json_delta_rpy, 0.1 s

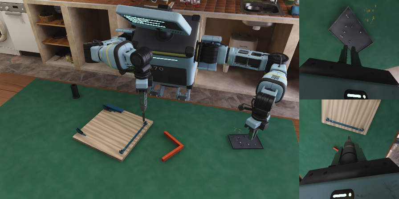R 515 -9 252, 0 -1 -100, -97 -26 0, 35. L 431 505 67, 0 -1 -100, -78 63 -1, 12. Base. Camera 1317 261 889, -76 -23 -60, -27 96 -1

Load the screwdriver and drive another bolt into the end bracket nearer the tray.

{"right": {"grip": 0.23}, "left": {"position": {"x": 0.4, "y": 1.1, "z": -6.0}}}
